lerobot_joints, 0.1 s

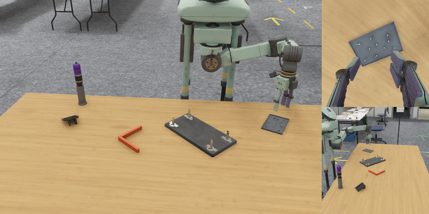R joints -91 104 75 100 -107 -102 -52, 601 306 111, 0 0 -100, -64 77 0, 60. Torso joints 520. Base. Camera 1841 -113 788, -86 -9 -50, -10 99 -1
{"j1.pos": -91.4, "j2.pos": 104.2, "j3.pos": 75.3, "j4.pos": 100.0, "j5.pos": -106.9, "j6.pos": -101.5, "j7.pos": -51.7, "grip.pos": 50, "t1.pos": 519.6, "forward.pos": 0.0, "left.pos": 0.0, "turn_left.pos": 0.0}

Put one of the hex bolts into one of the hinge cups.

{"j1.pos": -90.9, "j2.pos": 103.0, "j3.pos": 75.4, "j4.pos": 100.7, "j5.pos": -105.8, "j6.pos": -101.6, "j7.pos": -40.2, "grip.pos": 21, "t1.pos": 519.0, "forward.pos": 0.0, "left.pos": -0.1, "turn_left.pos": 0.0}
